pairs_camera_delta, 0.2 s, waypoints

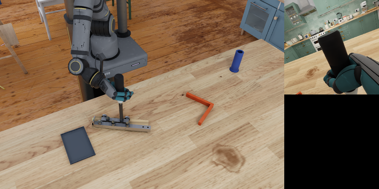R -42 -3 961, 90 17 39, 16 72 -68, 0, tips 12 39 101, 18 39 103, 4 37 102. Base. Camera 846, 1 -72 -70

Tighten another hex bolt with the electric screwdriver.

position x=+0 y=-4 z=-3 rotation rx=+0.0 ry=+0.0 rz=+0.0 thumb thumb_x=+9 thumb_y=+22 thumb_z=-12 index index_x=-3 index_y=-28 index_z=-21 middle middle_x=+0 middle_y=-6 middle_z=-4 | base forward=+0 left=+1 turn_left=+0.0
